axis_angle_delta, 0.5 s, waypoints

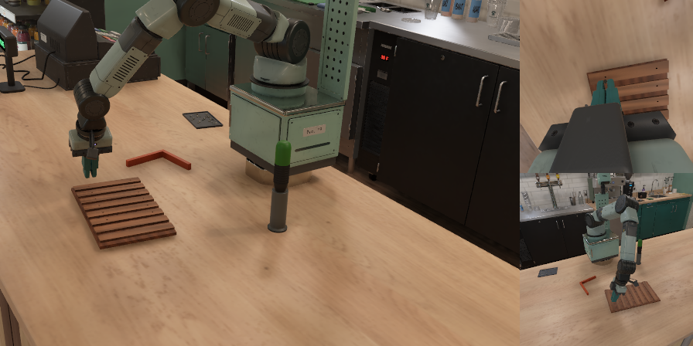R 516 -117 68, -5 -31 -95, -99 15 0, 6. Camera 1018 1282 736, -54 -73 -41, -82 57 6

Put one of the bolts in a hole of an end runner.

position: 0.2 -0.2 -1.1; rotation: 0.89 0.08 0.45 0.7; gripper: 0.0
